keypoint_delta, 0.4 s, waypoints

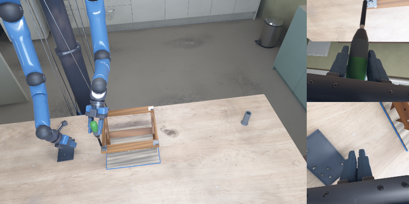R -501 1186 748, 37 90 22, 90 -30 -32, 8. L -308 940 668, -14 76 -64, 98 0 -22, 38. Base. Camera 2051, -2 74 67, 100 3 0

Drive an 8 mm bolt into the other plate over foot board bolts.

R477523521448518425461522451 L500499501490500502508499498 B500500500
